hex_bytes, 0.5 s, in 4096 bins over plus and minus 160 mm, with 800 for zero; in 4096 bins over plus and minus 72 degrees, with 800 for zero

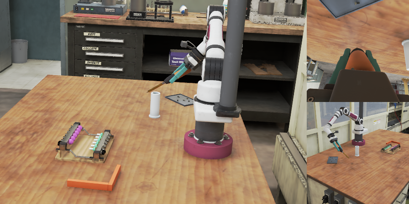R 109 538 1965, -67 75 1, 6 7 -100, 32. Camera 652, 1 31 95, 100 -5 0

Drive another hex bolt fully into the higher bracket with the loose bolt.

4958829AE710808448FFF
